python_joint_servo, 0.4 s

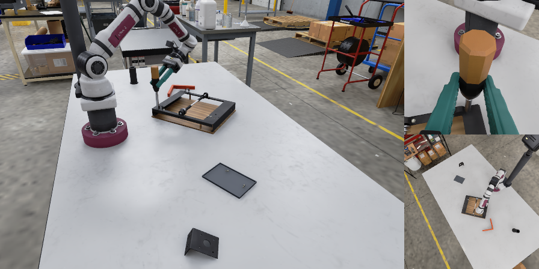R joints -25 45 91 -46 125 -46, 231 96 165, -73 -39 -56, -47 88 0, 30. Camera 53 -998 575, 29 81 -52, 94 -33 1
arm.servo_j([-0.438, 0.790, 1.581, -0.805, 2.175, -0.797])
arm.gripper.move(0.030)

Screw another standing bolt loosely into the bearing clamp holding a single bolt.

arm.servo_j([-0.438, 0.802, 1.579, -0.796, 2.161, -0.788])
arm.gripper.move(0.001)
